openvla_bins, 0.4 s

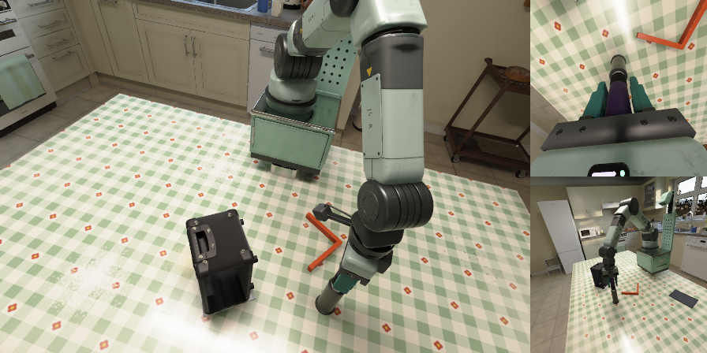R 159 197 523, -9 71 70, 44 -60 67, 40. Camera 651, 9 -71 -70

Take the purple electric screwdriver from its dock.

128 124 124 128 128 128 0
